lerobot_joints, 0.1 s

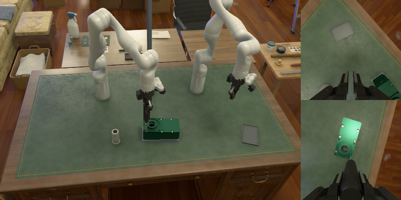R joints 18 26 -22 80 10 75 60, 463 -76 282, 1 1 -100, 98 17 1, 36. L joints -5 10 8 98 -2 71 -32, 426 405 291, 0 0 -100, 71 -71 0, 10. Camera 1457 -208 1349, -70 10 -71, 12 99 2
{"right_j1.pos": 17.9, "right_j2.pos": 25.6, "right_j3.pos": -22.2, "right_j4.pos": 80.3, "right_j5.pos": 9.9, "right_j6.pos": 75.5, "right_j7.pos": 59.5, "right_grip.pos": 42, "left_j1.pos": -5.3, "left_j2.pos": 10.2, "left_j3.pos": 7.7, "left_j4.pos": 98.5, "left_j5.pos": -1.7, "left_j6.pos": 71.3, "left_j7.pos": -31.5, "left_grip.pos": 12}

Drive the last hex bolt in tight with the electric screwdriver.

{"right_j1.pos": 18.0, "right_j2.pos": 25.9, "right_j3.pos": -22.1, "right_j4.pos": 80.8, "right_j5.pos": 10.1, "right_j6.pos": 74.9, "right_j7.pos": 59.3, "right_grip.pos": 0, "left_j1.pos": -5.3, "left_j2.pos": 10.3, "left_j3.pos": 7.7, "left_j4.pos": 98.5, "left_j5.pos": -1.7, "left_j6.pos": 71.3, "left_j7.pos": -31.5, "left_grip.pos": 12}
